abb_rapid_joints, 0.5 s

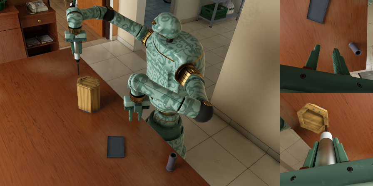R joints 130 27 -104 67 -110 126 -85, 571 -199 397, 0 0 -100, 98 -18 0, 31. L joints 120 67 -91 112 -122 128 -104, 435 333 313, 0 0 -100, -97 26 0, 30. Torso joints 282. Base. Camera 835 1080 1133, -38 -69 -62, -90 42 9
T_ROB_R: MoveAbsJ [129.6,26.7,-103.6,66.9,-110.0,125.6,-84.8], vmax, fine, tool0;
T_ROB_R: g_MoveTo 30.6;
T_ROB_L: MoveAbsJ [119.8,66.9,-91.5,112.0,-122.1,128.3,-104.4], vmax, fine, tool0;
T_ROB_L: g_MoveTo 29.7;
Set_torso [282.1];
Set_base [0.0,0.0,0.0];

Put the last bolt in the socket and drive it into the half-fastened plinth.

T_ROB_R: MoveAbsJ [127.7,27.2,-102.7,68.9,-110.1,123.5,-82.1], vmax, fine, tool0;
T_ROB_R: g_MoveTo 0.0;
T_ROB_L: MoveAbsJ [119.8,67.0,-91.4,112.1,-122.1,128.3,-104.4], vmax, fine, tool0;
